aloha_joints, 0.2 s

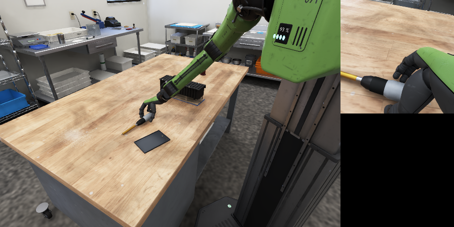R joints -31 49 71 -13 110, 293 -568 22, 37 18 -91, 42 -91 -1, 52, tips 15 14 124, 24 80 125, 6 81 126, -10 40 66. Torso joints 819. Base. Camera 537 279 606, -35 -77 -54, -91 42 0
[-0.539, 0.853, 1.245, -0.233, 1.913, 0.54, 0.015, 0.014, 0.124, 0.024, 0.080, 0.125, 0.006, 0.081, 0.126, -0.010, 0.040, 0.066, 0.819, 0.000, 0.000, 0.000]

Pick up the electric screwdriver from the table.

[-0.521, 0.839, 1.222, -0.223, 1.894, 0.54, 0.015, 0.013, 0.124, 0.024, 0.080, 0.126, 0.006, 0.081, 0.126, -0.010, 0.040, 0.066, 0.819, 0.000, 0.000, 0.000]
